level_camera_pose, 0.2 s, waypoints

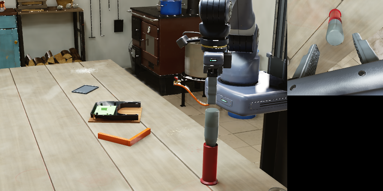R 176 354 1113, 0 100 0, 16 0 99, 60. Base. Camera 604, 0 30 95, 100 1 0
R544588528500600500516500599060 B500500500

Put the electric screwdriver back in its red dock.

done
